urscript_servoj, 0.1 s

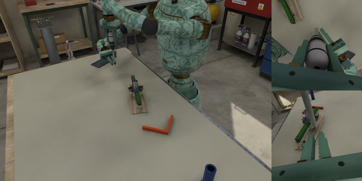R joints 60 42 -62 90 -60 59 -98, 522 -64 145, 0 97 -22, 100 0 0, 9. L joints 112 0 -77 67 -134 133 59, 521 -37 309, 0 -1 -100, 63 -78 1, 36. Torso joints 254. Base. Camera 908 1126 779, -34 -75 -57, -90 44 -5
servoj([1.0449, 0.7390, -1.0777, 1.5625, -1.0408, 1.0246, -1.7121]) # right
rq_move(233) # right
servoj([1.9599, -0.0026, -1.3508, 1.1744, -2.3377, 2.3294, 1.0348]) # left
rq_move(171) # left
set_torso([0.254])
set_base([0.000, 0.000, 0.0000])

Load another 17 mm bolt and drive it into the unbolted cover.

servoj([1.1410, 0.8263, -1.1587, 1.5714, -1.1528, 1.0879, -1.6294]) # right
servoj([1.9626, 0.0005, -1.3498, 1.1807, -2.3365, 2.3328, 1.0364]) # left
rq_move(253) # left
